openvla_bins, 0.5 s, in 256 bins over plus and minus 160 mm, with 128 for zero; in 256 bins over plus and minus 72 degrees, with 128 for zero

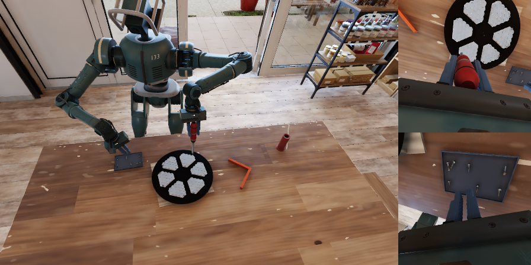R -381 102 1116, 25 59 77, -85 52 -12, 9. L -25 1 983, 2 82 57, -97 15 -18, 30. Base. Camera 983, 4 -66 -75

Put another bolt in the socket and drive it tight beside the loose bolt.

117 136 145 127 127 168 22 133 138 138 128 129 129 0 128 128 128
